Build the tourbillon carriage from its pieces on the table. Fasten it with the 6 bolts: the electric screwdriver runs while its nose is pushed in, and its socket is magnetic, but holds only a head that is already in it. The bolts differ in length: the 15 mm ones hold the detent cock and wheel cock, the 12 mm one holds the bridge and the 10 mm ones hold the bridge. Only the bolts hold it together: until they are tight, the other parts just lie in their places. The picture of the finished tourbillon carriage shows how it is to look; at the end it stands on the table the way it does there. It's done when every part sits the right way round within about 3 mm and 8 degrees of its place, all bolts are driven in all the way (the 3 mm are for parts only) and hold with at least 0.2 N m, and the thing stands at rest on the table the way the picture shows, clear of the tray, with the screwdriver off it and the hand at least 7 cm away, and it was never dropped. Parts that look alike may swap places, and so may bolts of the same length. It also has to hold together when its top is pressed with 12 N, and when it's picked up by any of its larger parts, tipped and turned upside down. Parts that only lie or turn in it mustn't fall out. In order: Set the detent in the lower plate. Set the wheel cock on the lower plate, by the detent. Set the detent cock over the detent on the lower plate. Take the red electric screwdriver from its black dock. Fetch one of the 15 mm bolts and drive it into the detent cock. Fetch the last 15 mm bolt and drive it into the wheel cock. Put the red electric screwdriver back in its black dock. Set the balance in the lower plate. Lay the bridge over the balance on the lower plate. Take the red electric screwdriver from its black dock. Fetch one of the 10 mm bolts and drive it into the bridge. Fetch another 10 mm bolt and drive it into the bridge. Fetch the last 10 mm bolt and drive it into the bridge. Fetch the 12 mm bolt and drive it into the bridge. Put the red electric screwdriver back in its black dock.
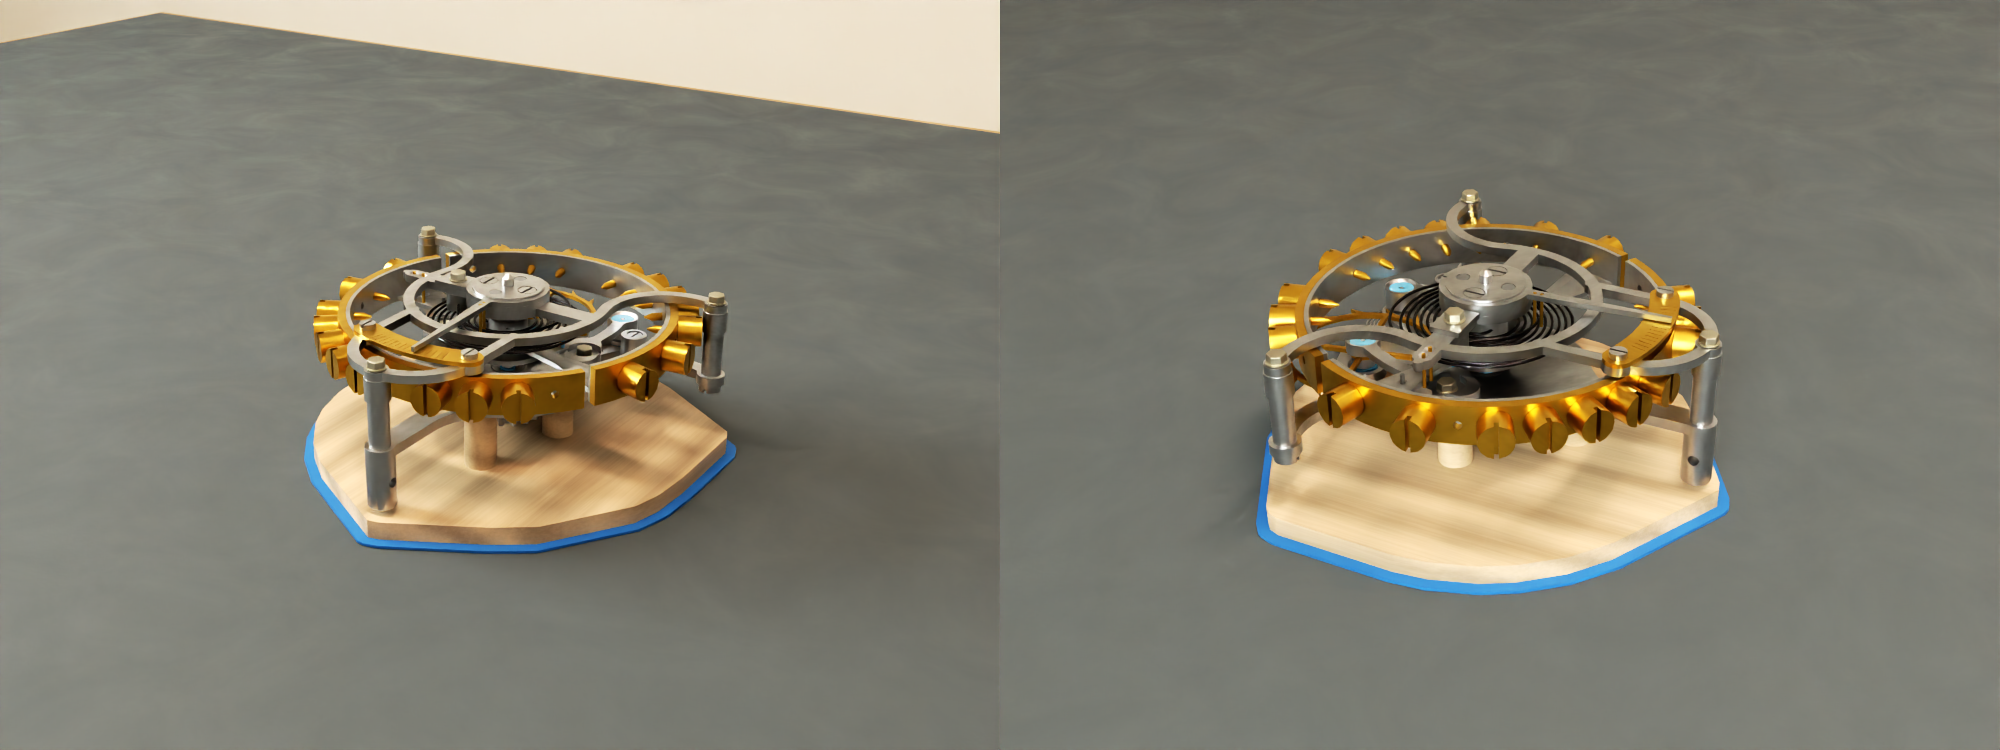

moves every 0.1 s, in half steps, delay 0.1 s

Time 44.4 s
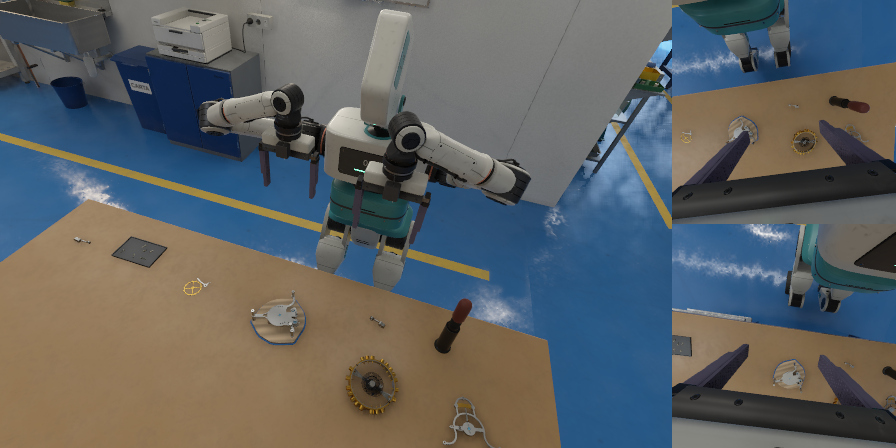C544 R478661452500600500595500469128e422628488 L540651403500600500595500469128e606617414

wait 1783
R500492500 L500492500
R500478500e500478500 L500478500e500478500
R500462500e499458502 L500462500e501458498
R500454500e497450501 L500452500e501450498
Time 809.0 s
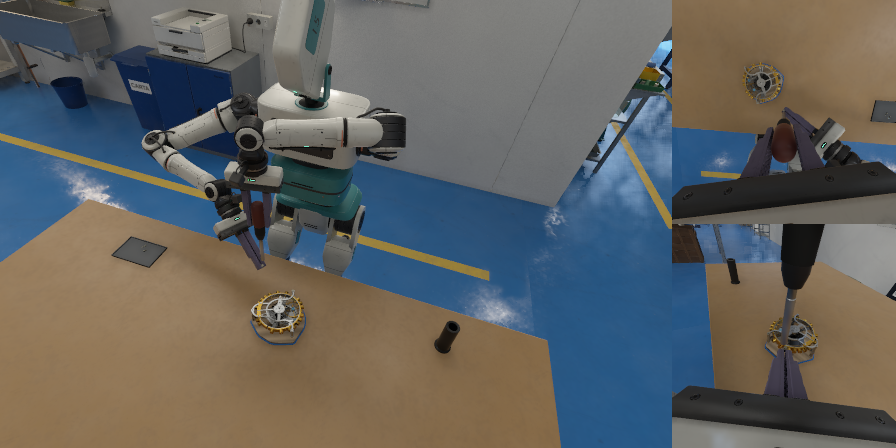C544 R460713422554559440425501434002e365668510 L461668423500600501400500508035e536600430

L500514493
L498510496
L498508499
L500506500
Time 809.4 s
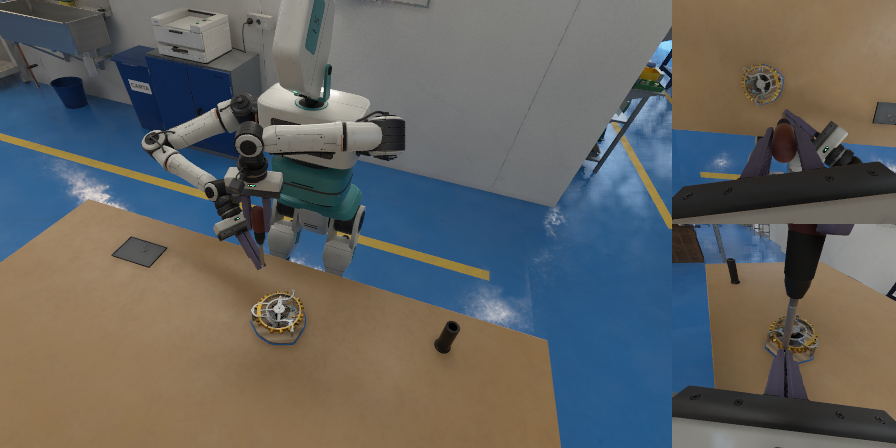C544 R460713422554559440425501434002e365668510 L461671422500600501400500508035e535601430

L503502499
L502500501
hold
R500498500 L498500503
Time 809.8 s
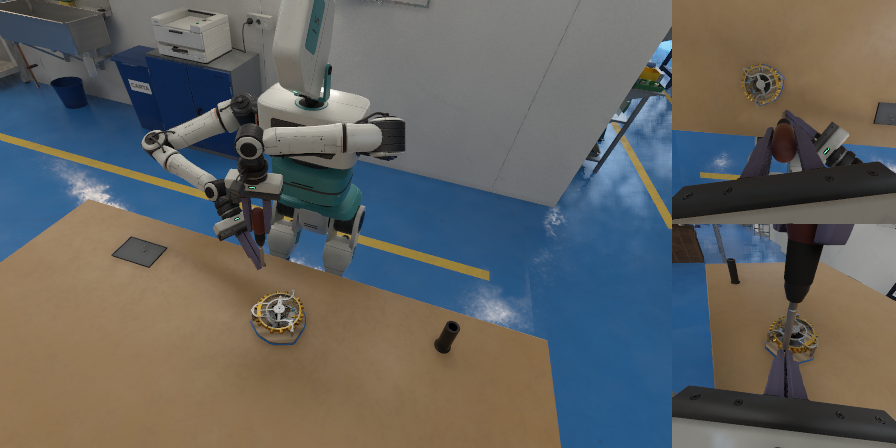C544 R460713422554559440425501434002e365668510 L461672421500600501400500508035e536601429

L497500501500498500500
L498500499500494500500
L499500497500492500500
L501498498
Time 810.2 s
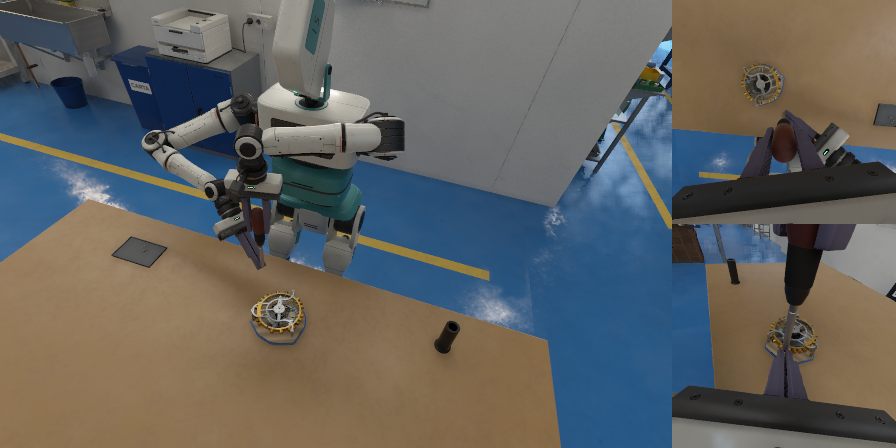C544 R460713422554559440425501434002e365667510 L461672422500600501400500505035e535601430

L503498499500504500500
L502498501500510500500
L501500503500512500500
L501500503500508500500
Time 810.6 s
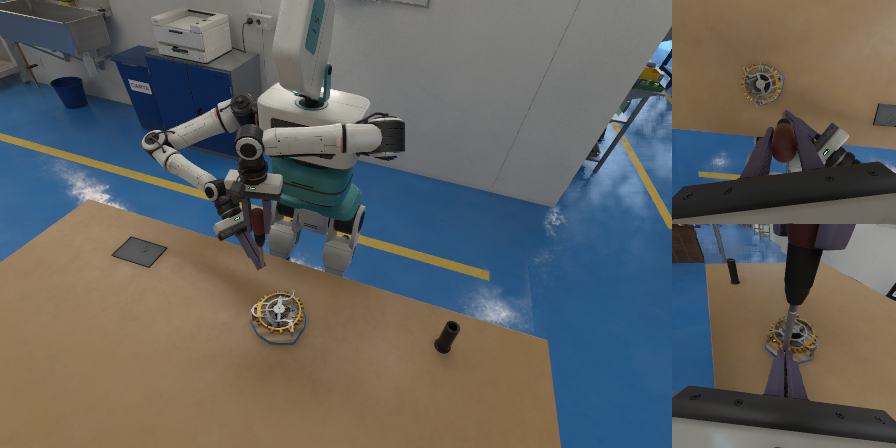C544 R460713422554559440425501434002e365668510 L461672421500600501400500509035e536602429

L500500500500498500500
L500500500501494498500
L500500500501496498500
L500500500500498500500
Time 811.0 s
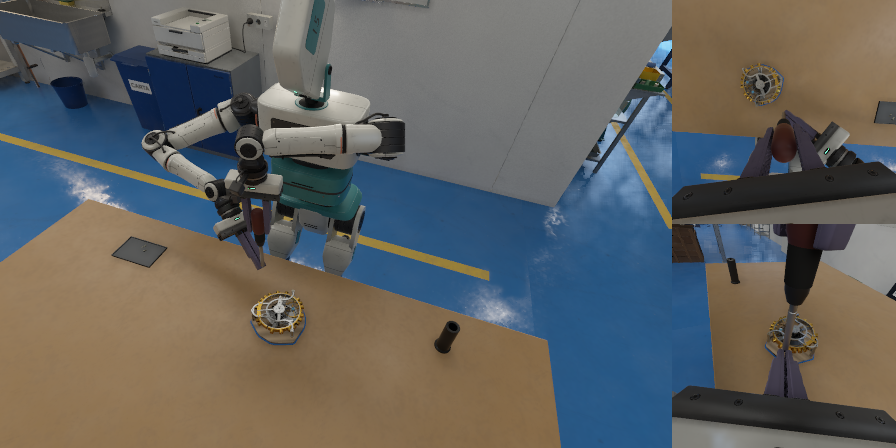C544 R460713422554559440425501434002e365668510 L461673421500600501400500509035e535602429

hold
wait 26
R500500500500500500514
R500500500500500500510
hold
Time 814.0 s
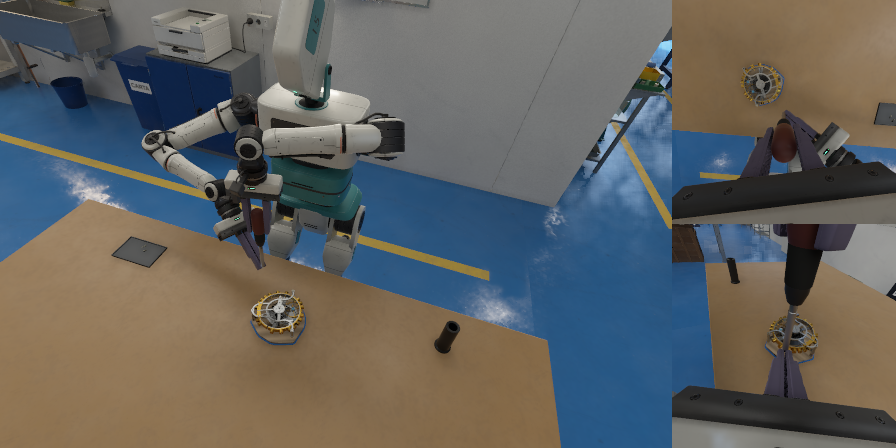C544 R460713422554560440425501434002e365668509 L461673421500600501400500508035e535602429

hold
hold
hold
R499500502
R489490514502502501500
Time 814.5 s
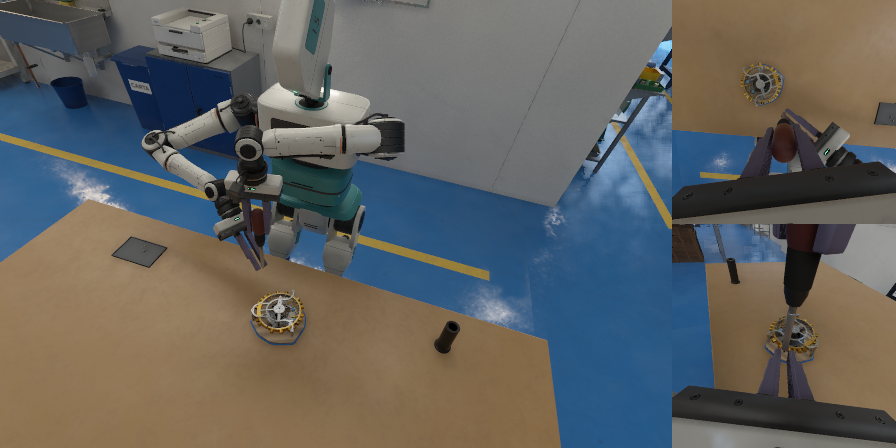C544 R460713422554559440425501434012e365667509 L461673421500600501400500508035e535602429

R473480528506504499500
R446484537515508495500
R424494540529516492500 L501496498
R410504539539522491500 L510498483
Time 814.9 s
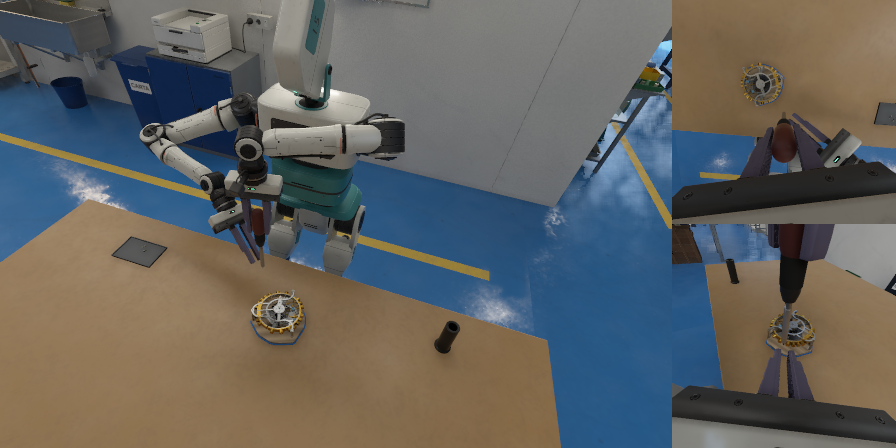C544 R453710427552562442423506437012e362663516 L461673421500600501400500508035e535602429

R404512537544526490500 L522498464
R402516534547532489500 L535500444
R401518531546534491503 L543498430
R401520531546534493500 L550498423
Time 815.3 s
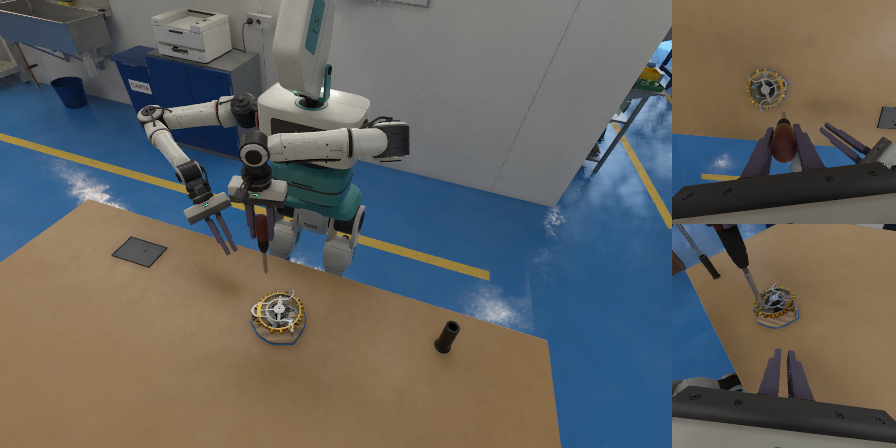C544 R430712436546576455412532464012e358653531 L466673412500600501400500508035e541604427

R401518531544536497500 L550500418
R400518533543538498497 L551502417
R400520533542538500500 L551504417
R400518530541538502500e498486499 L547512423
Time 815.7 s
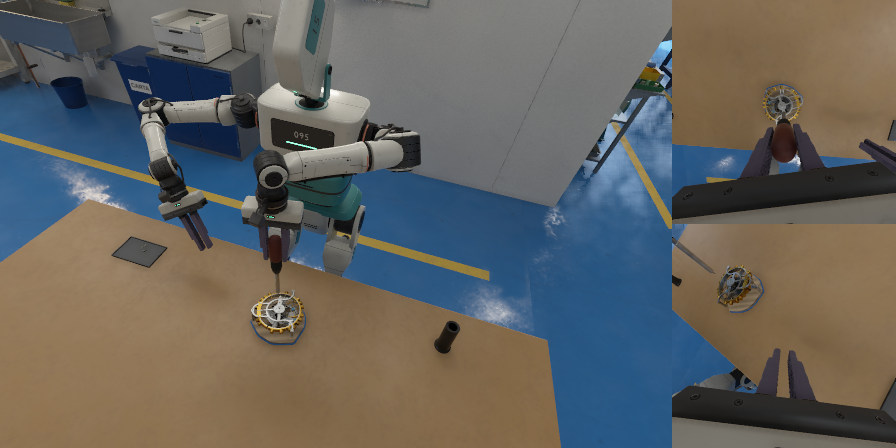C544 R411716442540586468409541497015e358650534 L476673396500600501400499508035e545607425

R400518530540540504500 L542520432
R401518531538542507500 L529532450
R403520532537542509500 L516540470
R401518531535542512500 L507534485
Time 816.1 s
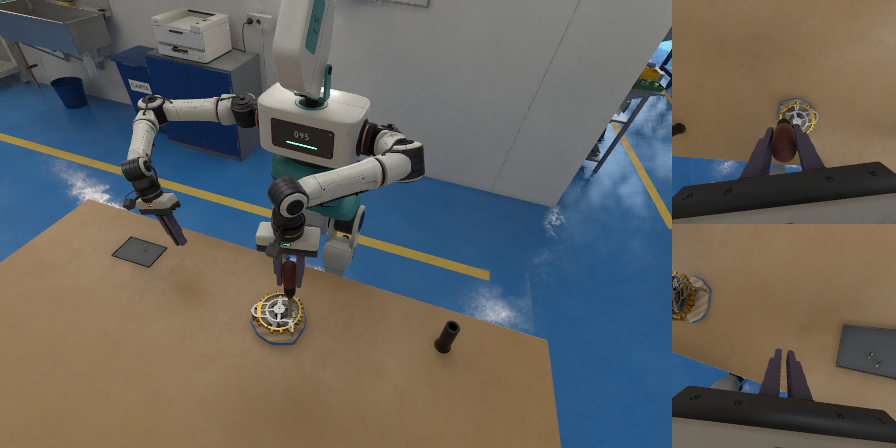C544 R386720450530595487415532541010e357648533 L486680381500600501400499508035e548614422

R402518529534544514500 L503522495
R405524528533542515500 L500510500
R411532527528538515500 L499506502
R431540521520528513500 L499504502
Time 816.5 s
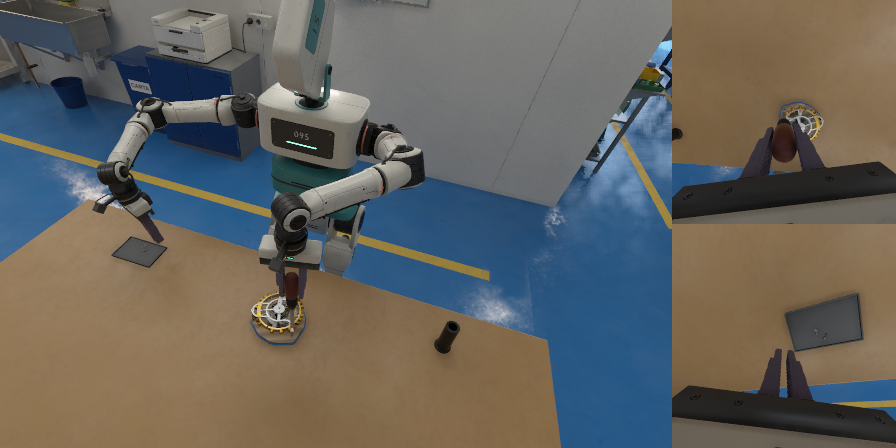C544 R367724456520598502429514569010e358649529 L486684379500600501400500508035e548615421

R453546516514518511500 L499504502
R477538507507510507500
R492528502 L500500500
R497518501
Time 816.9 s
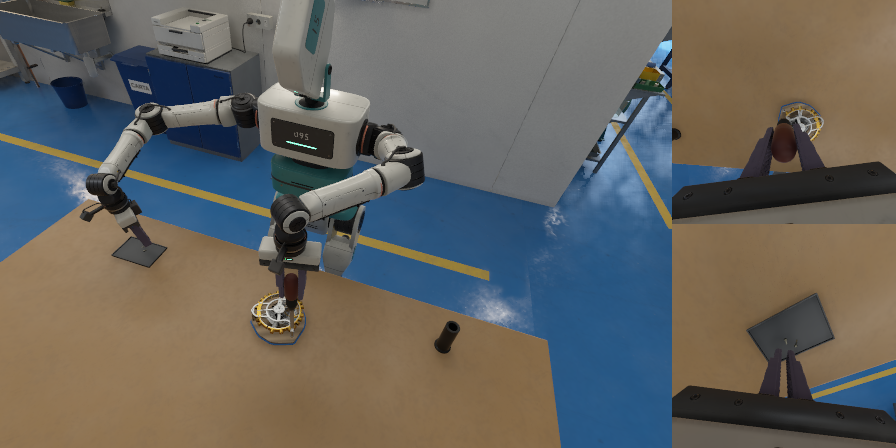C544 R356733459515598511441500581010e358652525 L486685379500600501400500508035e548616421

R500512500
R501508498
R501506498
R500504500
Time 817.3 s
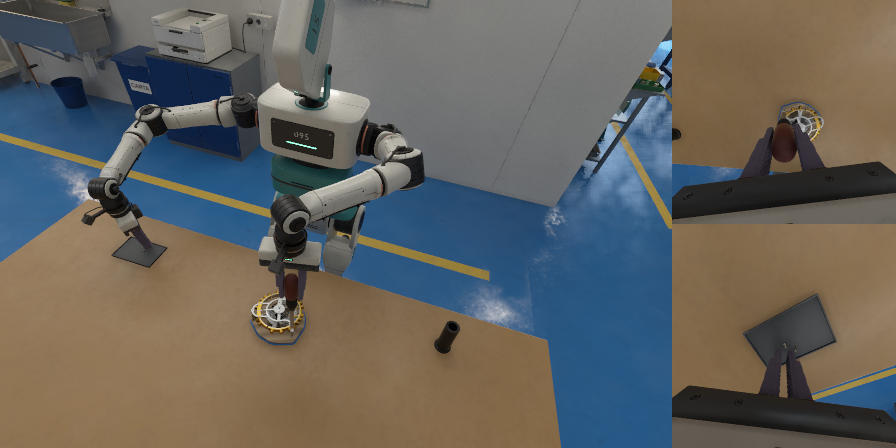C544 R356736459514598511441500581010e358653524 L486685379500600501400500508035e548616421

hold
hold
hold
hold
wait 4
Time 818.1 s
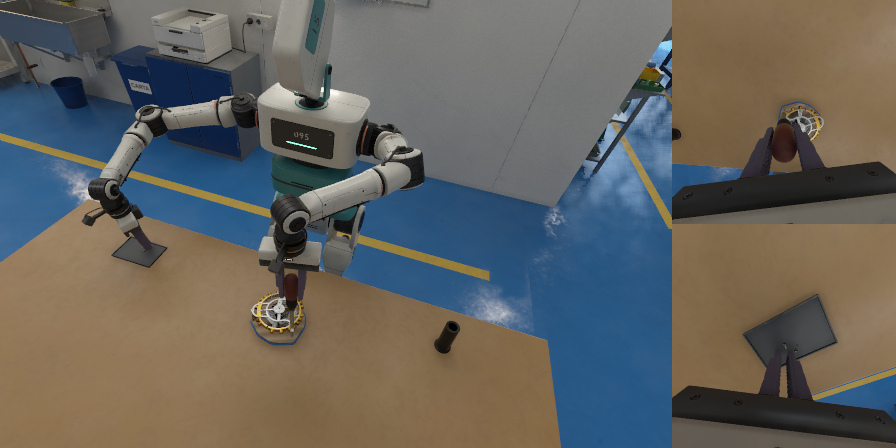C544 R356736459514598510441500581010e358653524 L486685379500600501400500508035e548616421

hold
hold
hold
hold
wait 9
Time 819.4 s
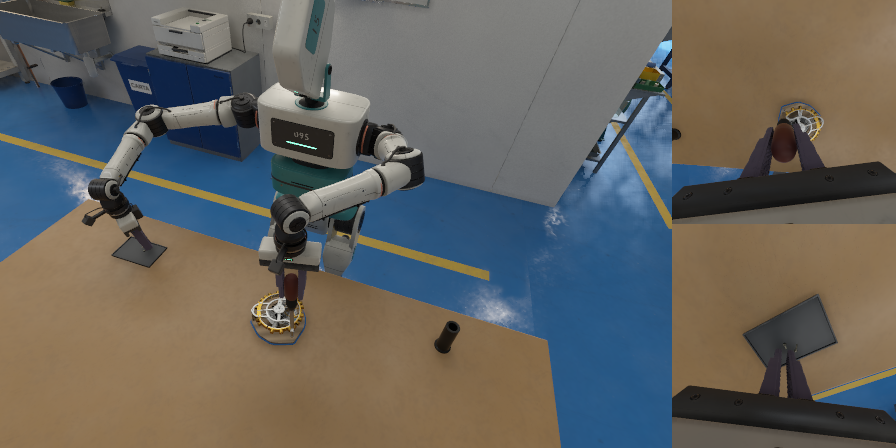C544 R356736459514598510441500581010e358653524 L486685379500600501400500508035e548616421

hold
hold
hold
hold
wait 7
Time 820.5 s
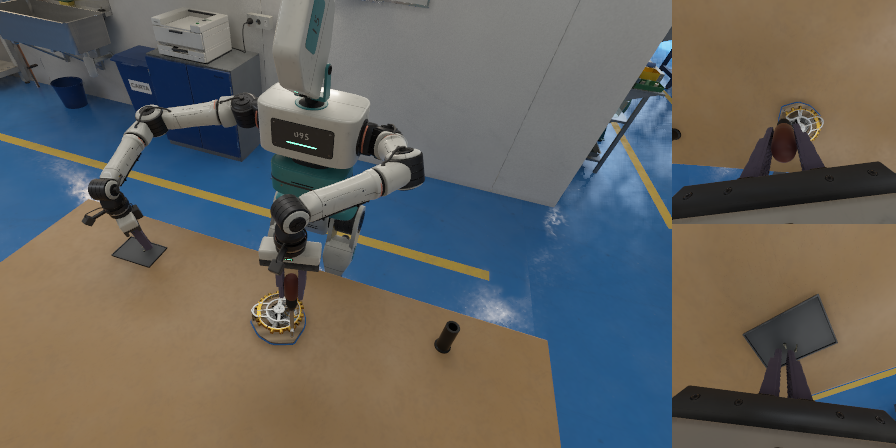C544 R356736459514598510441500581010e358653524 L486685379500600501400500508035e548616421

hold
hold
hold
hold
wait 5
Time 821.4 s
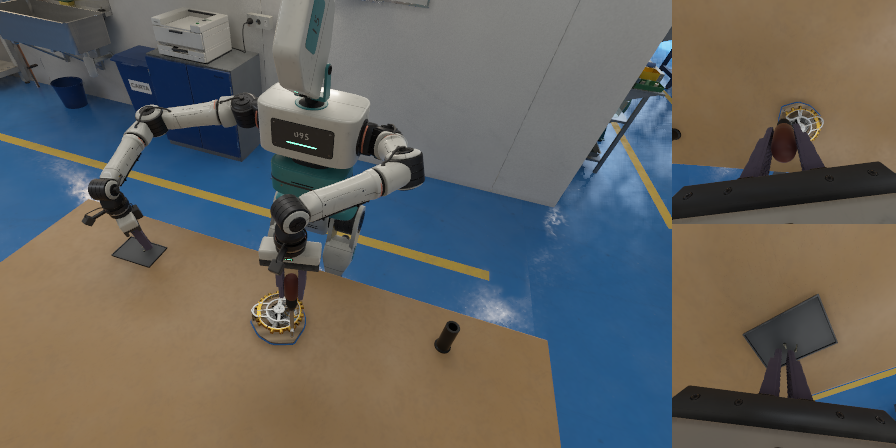C544 R356736459514598510441500581010e358653524 L486685379500600501400500508035e548616421

hold
hold
hold
hold
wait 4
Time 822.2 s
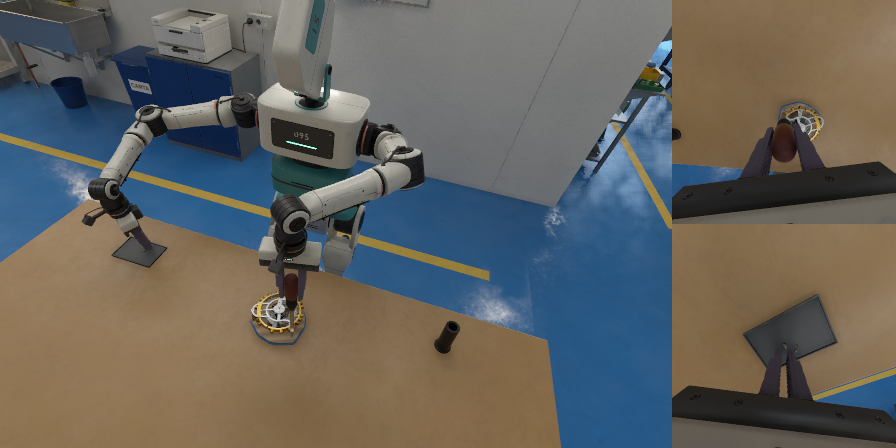C544 R356736459514598510441500581010e358653524 L486685379500600501400500508035e548616421

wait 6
L500502500
L500506500
L500506500
hold
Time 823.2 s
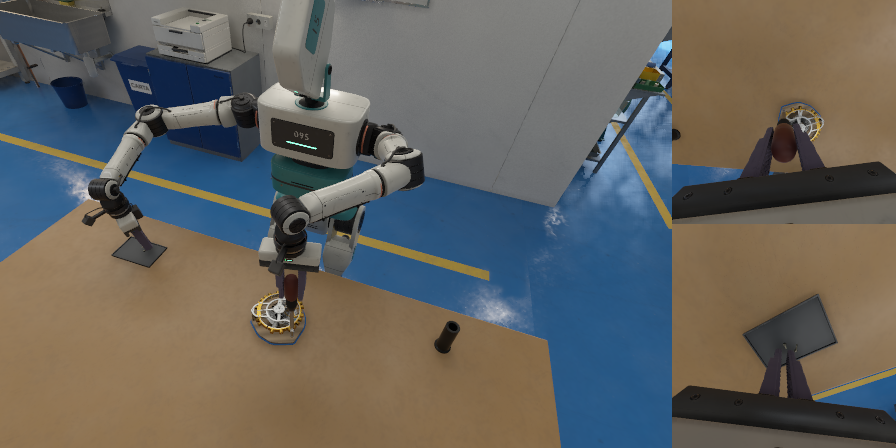C544 R356736459514598510441500581010e358653524 L486686379500600501400500508035e548616421

hold
L499498502
hold
L498500499
hold
L501500498
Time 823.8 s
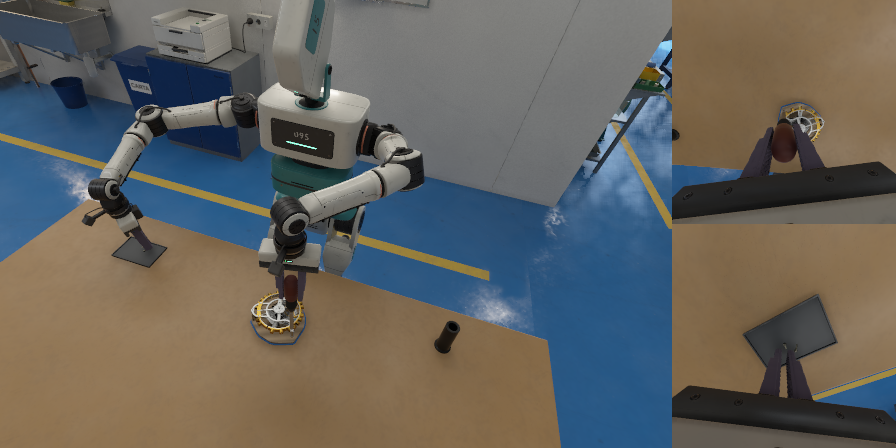C544 R356736459514598510441500581010e358653524 L486687379500600501400500508035e548617421

hold
L502498501
L502498501
L500500500
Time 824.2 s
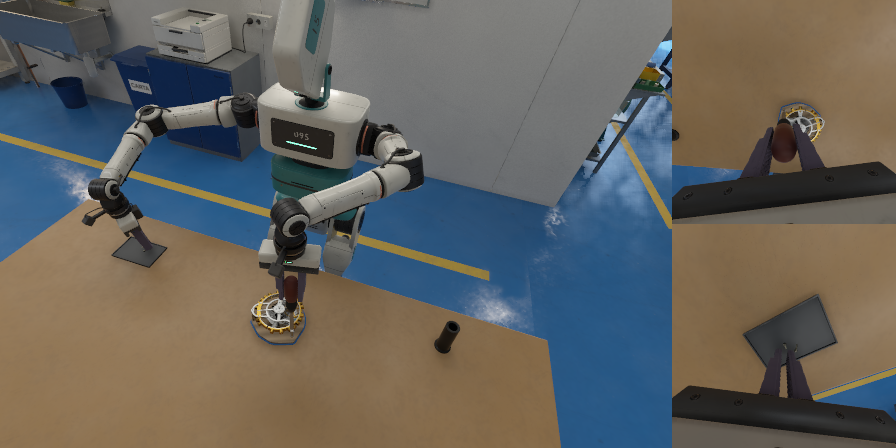C544 R356736459514598510441500581010e358653524 L486687379500600501400500508035e548617421

hold
L500502500
hold
L500500500
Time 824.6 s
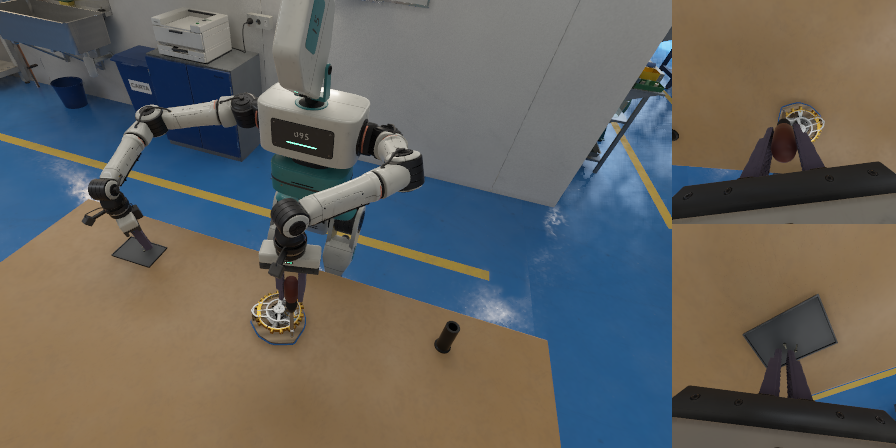C544 R356736459514598510441500581010e358653524 L486688379500600501400500508035e548617421

L500500500
hold
L500500500
L503500499
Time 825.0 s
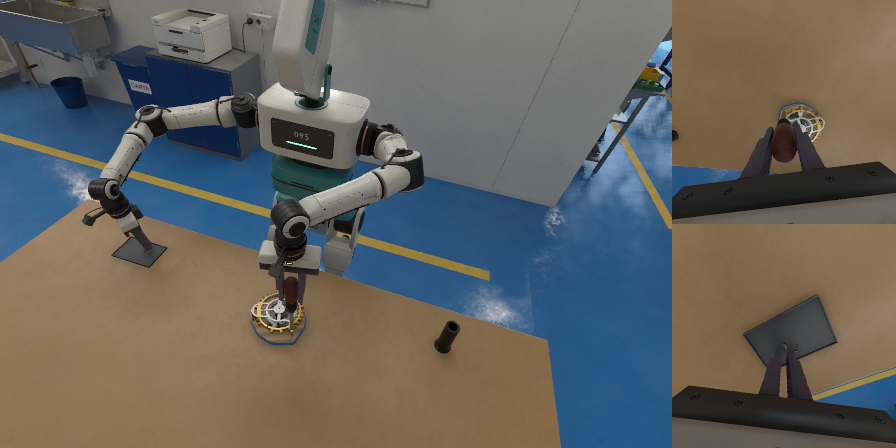C544 R356736459514598510441500581010e358653524 L486688379500600501400500508035e548617421

L502500501
L501498503
L499500502
L497500501
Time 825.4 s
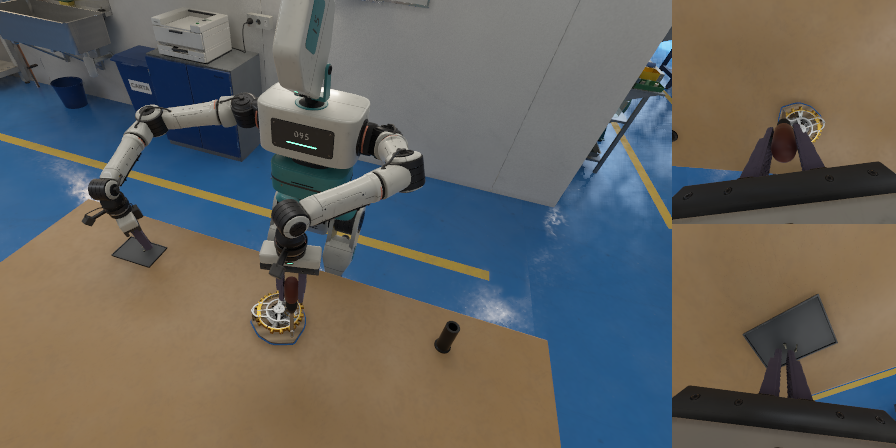C544 R356736459514598510441500581010e358653524 L486688379500600500400499508035e549617421

L498500499
L500500500
hold
hold
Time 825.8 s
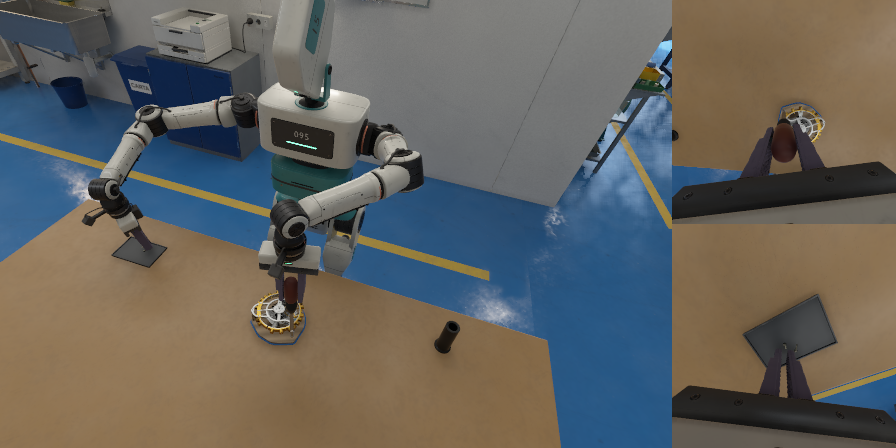C544 R356736459514598510441500581010e358653524 L486688379500600501400500508035e548617421

hold
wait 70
L500504500
L500506500
L500510500
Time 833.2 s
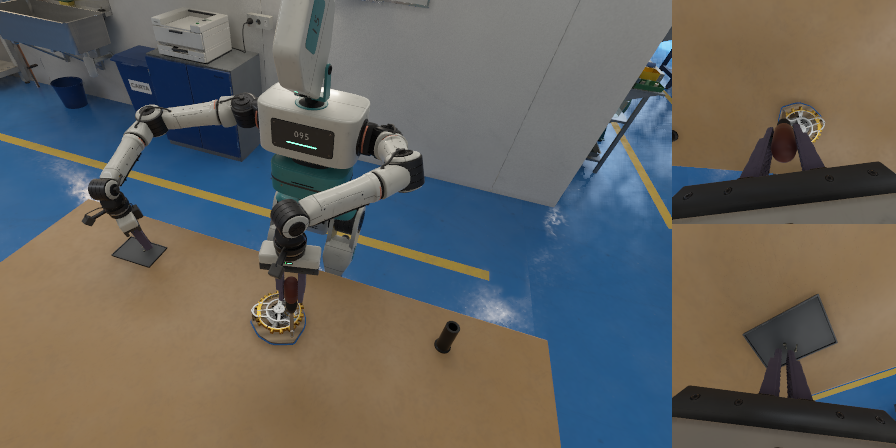C544 R356736459514598510441500581010e358653524 L486688379500600501400500508035e548617420

R500502500
L500510500
L500510500
hold
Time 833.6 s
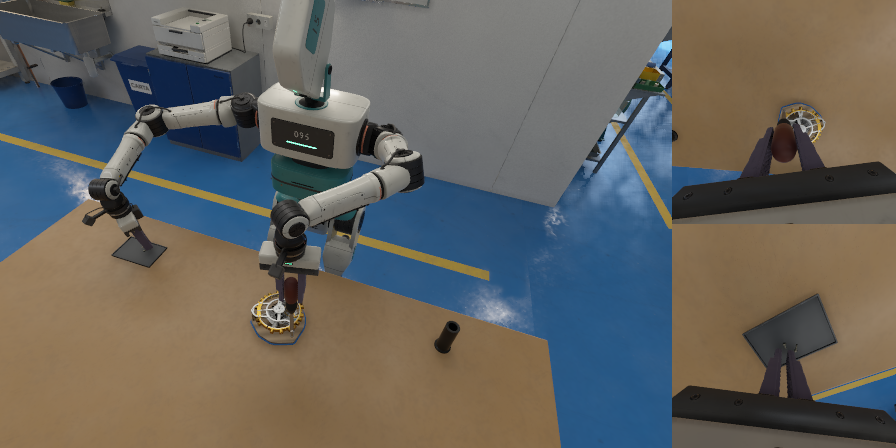C544 R356737459514598510441500581010e358653524 L486689379500600501400500508035e548618420

hold
hold
hold
Le504512498
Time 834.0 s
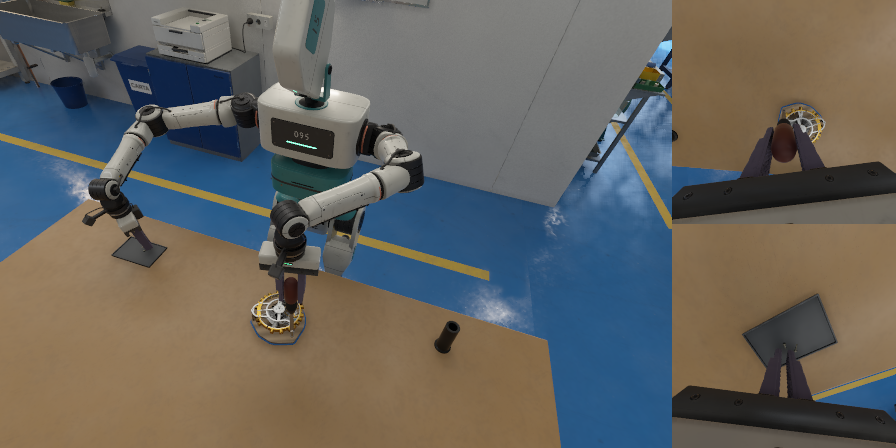C544 R356737459514598510441500581010e358653524 L486689379500600501400500508035e548618420

Re498494499 L500510500
L501512498
hold
R500502500500498500500 L500510500
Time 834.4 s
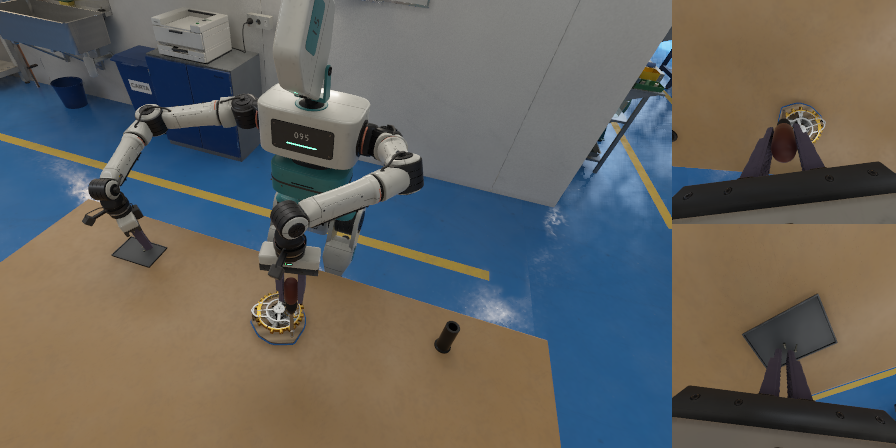C544 R356736459514598510441500581010e358652524 L486689379500600501400500508035e548619420

R498508499500496500500 L500512500
R500510500500494500500
R500510500
R500510500500498500500
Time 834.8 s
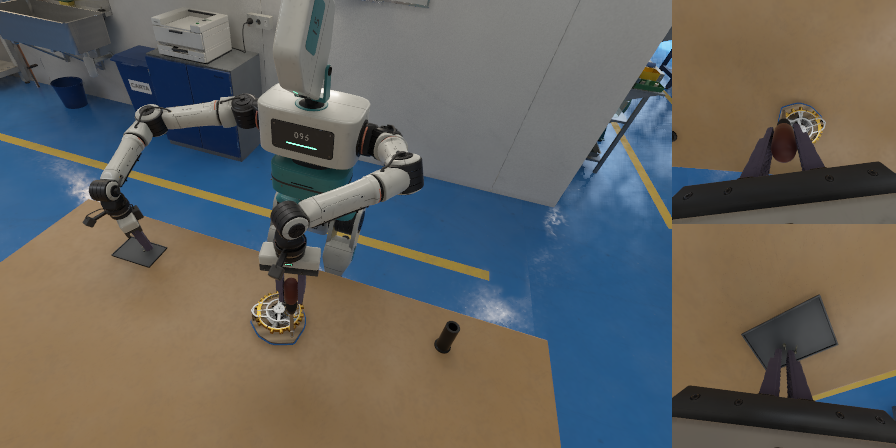C544 R356738459514598511439500579010e358653524 L486690379500600501400500508035e548619420

R499510502 L500512500
R499508502
R498504499
R499504497
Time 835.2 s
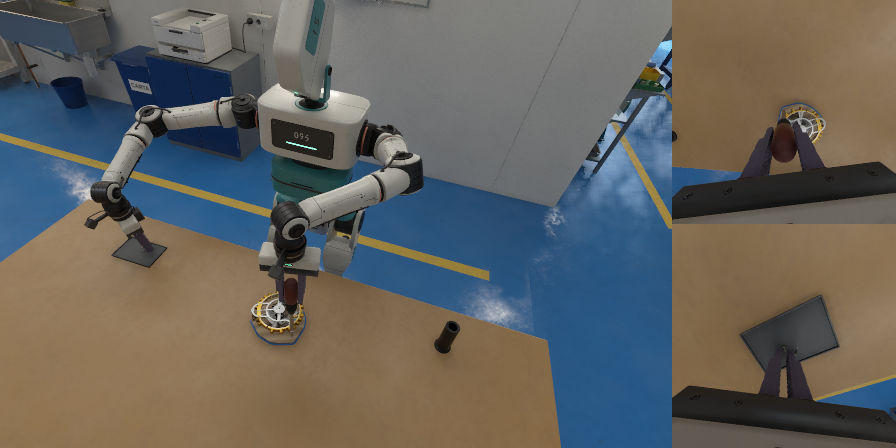C544 R356740460514598511438500578010e358653524 L486690379500600500400500508035e548619420

R499504497500500500497 L500512500
hold
R498504499500500500497
R498504499500500500497 L501512498
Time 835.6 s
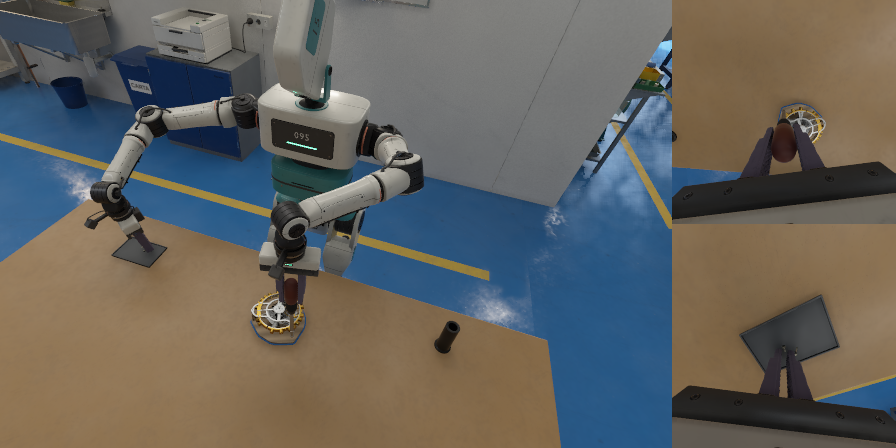C544 R355740460514598511438500579004e358653524 L486690379500600500400500508035e549619420

R501504498500500500497
hold
hold
hold
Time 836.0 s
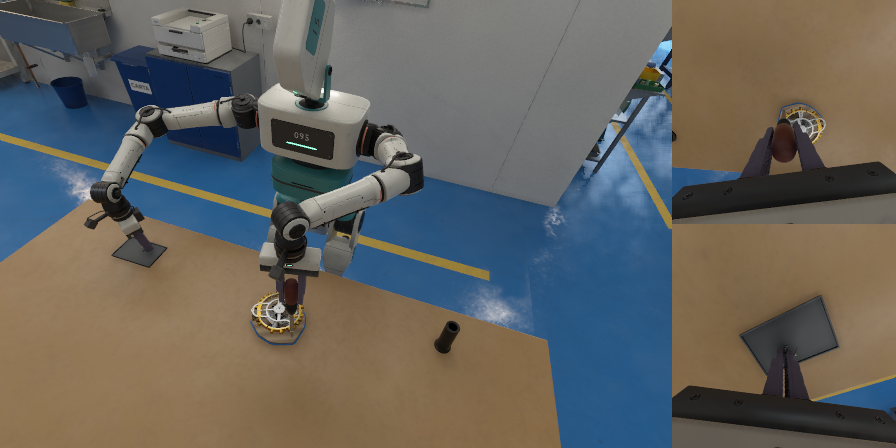C544 R355740460514598511438500579002e358653524 L486690379500600501400500508035e549619420

hold
L500512500
R500504500500498500504
hold
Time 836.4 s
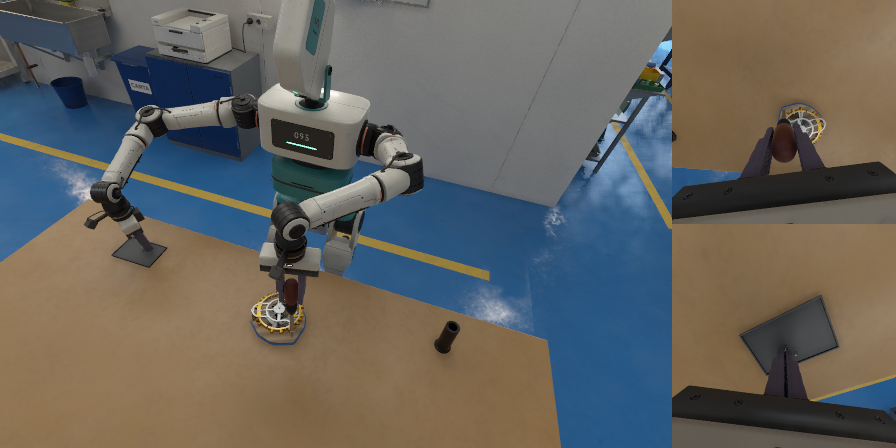C544 R355740460514598511438500579002e358653524 L486690379500600500400500508035e549619420

R501504498500500500500
hold
hold
hold
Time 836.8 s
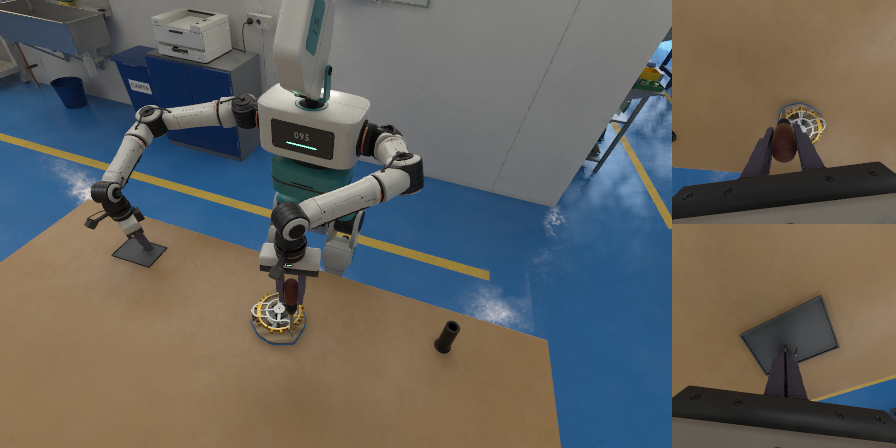C544 R355740460513599511438500578002e358653524 L486690379500600500400500508035e549619420

L500512500
hold
hold
hold
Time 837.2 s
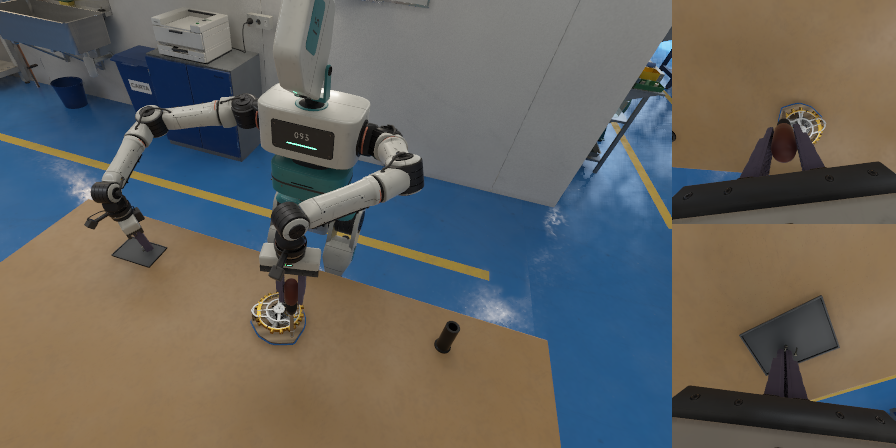C544 R355740460513599511438500578002e358653524 L486690379500600500400500508035e549619420

hold
hold
hold
R500494500 L500498500
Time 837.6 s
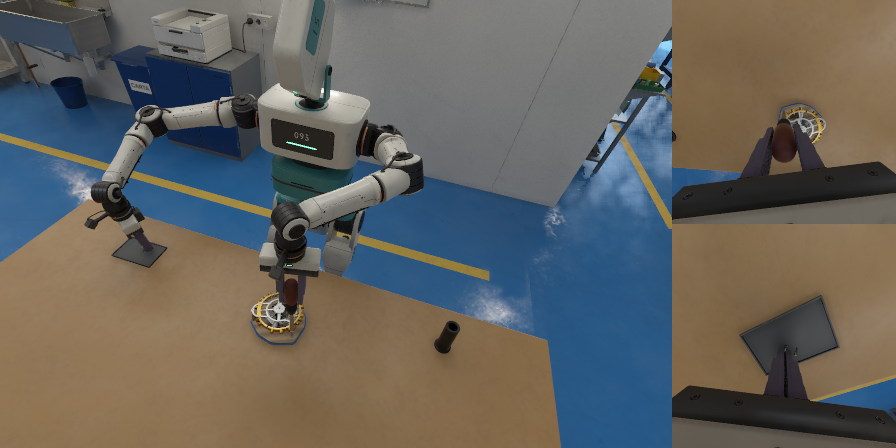C544 R355740460513599511438500578002e358653524 L486690379500600500400500508035e549619420

R500482500 L500480500
R498466499 L502462501
R500456500 L501438503
R502458501 L500438504
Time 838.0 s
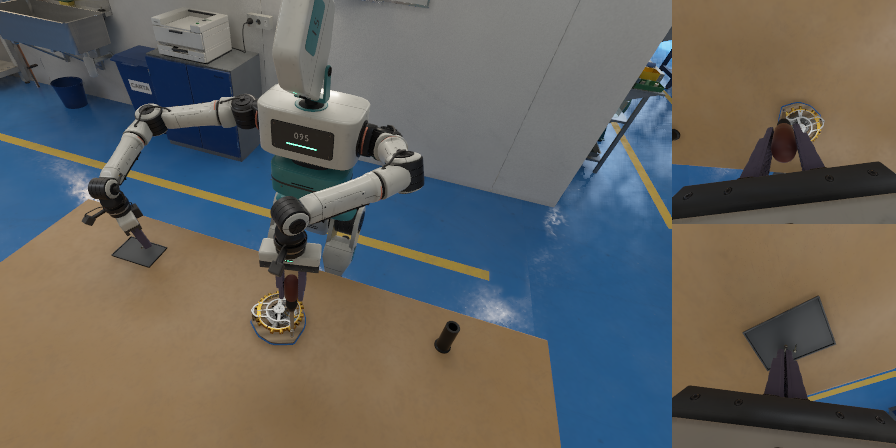C544 R355734459514599511438500578002e358652525 L486685379500600501400500508035e549618421

R500466500 L500450504
R498478499 L501470503
hold
R502500501 L500498500
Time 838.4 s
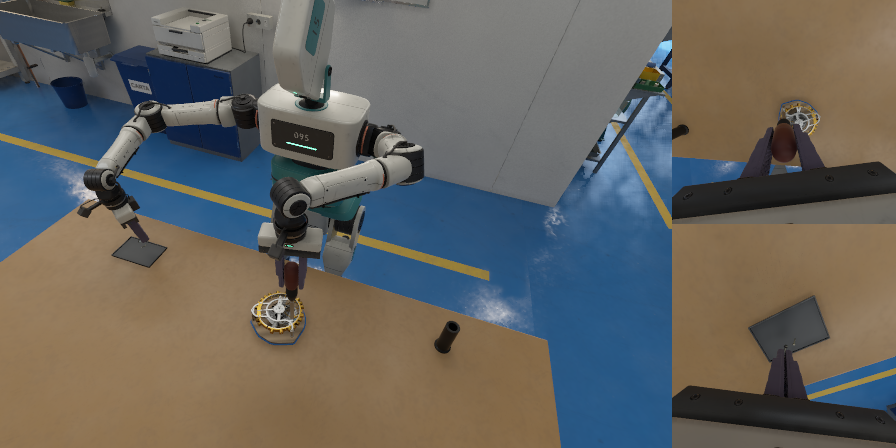C544 R355728459514599511438500578002e358650526 L486676380500600501400500508035e548614422

L500498500
hold
hold
hold
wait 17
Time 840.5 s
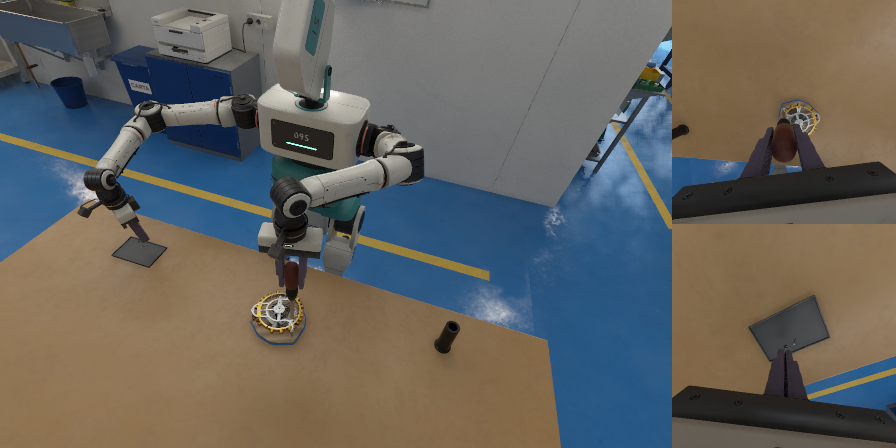C544 R355728459514598511438500578002e358650526 L486676380500600501400500508035e548613422

hold
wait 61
R501496498 L500496500
R509480496499496497500 L500490500
R524466491495490492500 L499484502
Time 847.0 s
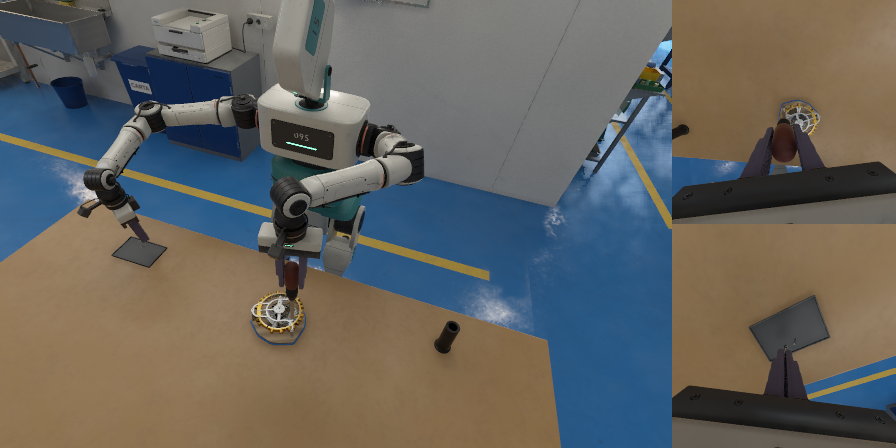C544 R356727459514598511437500578002e358650526 L486675380500600501400500508035e548613422

R545466483490478487500 L496480507
R566474477485466482500 L493478512
R575482473482460480500 L488480519
R578490473477458476500 L485482524500502500500
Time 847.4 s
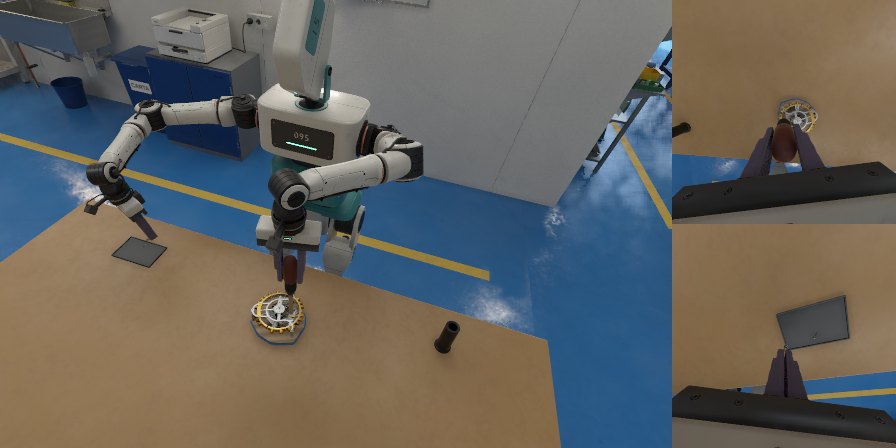C544 R369720454524597505422517560002e358649526 L485671383500600501400500508035e547611423

R576494472474458477500 L481482531
R576496472473460479500 L478484536500502500500
R576496472470460479500 L478486540
R576496472469460481500e501504498 L477488542500502500500
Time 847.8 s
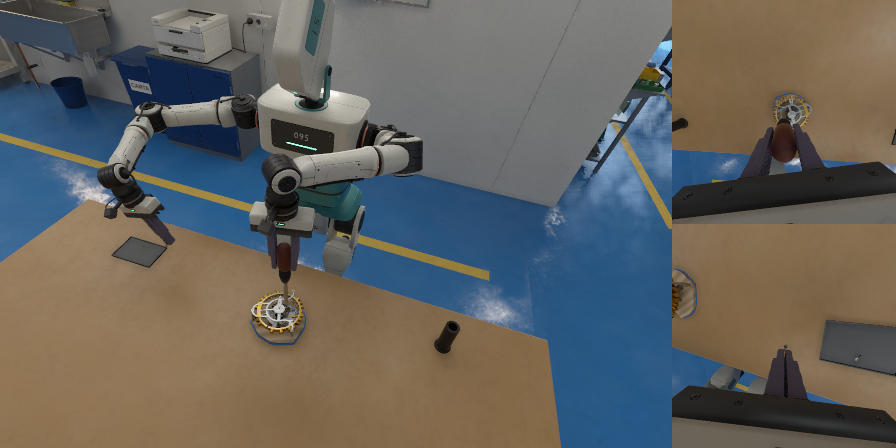C544 R384719449538593497412537531002e358651526 L481668389500600500400500509035e547609424

R573496472468462483500 L477490542
R575496473467462482500 L475490541502502501500
R577494474464462482500 L475492541502502501500
R576494472462464486500 L476492539500502500500
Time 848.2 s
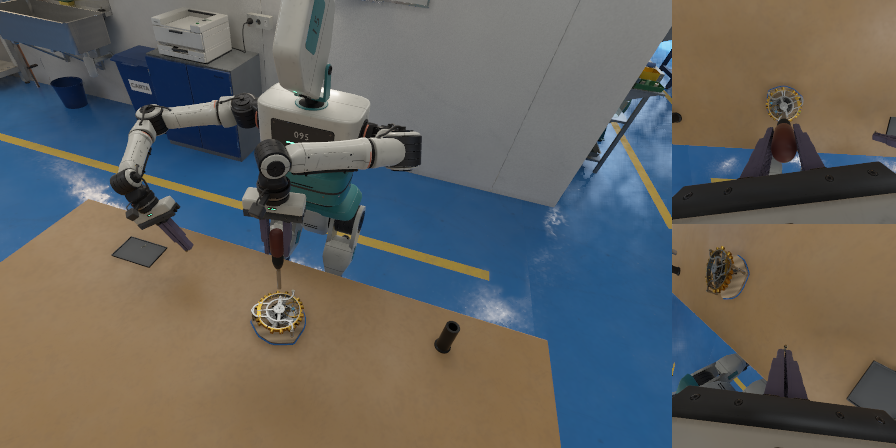C544 R401718443552585488415552493002e358653525 L475666398500600501401499511035e545606425

R576494472461466488500 L477492542
R575494473461466488500 L477492542500502500500
R573492472458468488500 L478494540
R573494472458470488500 L479494539500502500500
